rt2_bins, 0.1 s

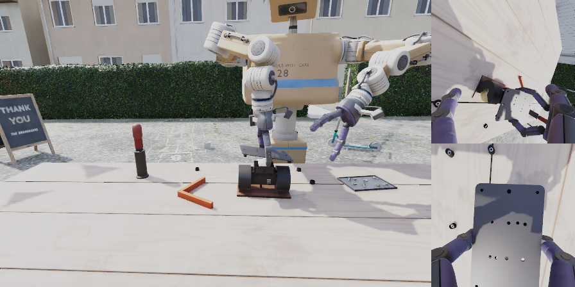R 466 -172 124, -8 10 -99, 100 6 -7, 76, tips 0 -46 146, 0 47 147. L 514 -14 178, 32 -63 -70, 39 -59 71, 126, tips 0 75 146, 0 -74 147. Base. Camera 1150 -287 366, -96 -6 -28, -5 100 -2

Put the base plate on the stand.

0 128 128 128 128 128 128 130 128 128 128 128 128 128 128 128 128 128 128 128 0 128 128 128 128 128 128 128 128 128
